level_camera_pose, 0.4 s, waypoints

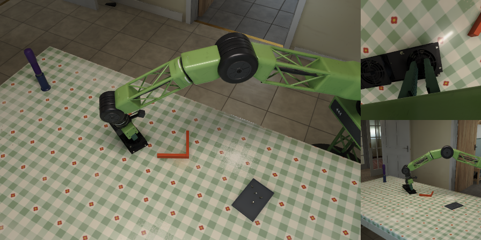R -195 1054 752, 21 97 15, 61 -1 -80, 16. Base. Camera 1084, 0 78 63, 100 0 0
R451764438521597515561499420016 B500500500

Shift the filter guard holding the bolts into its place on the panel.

R451764438521597515561499420000
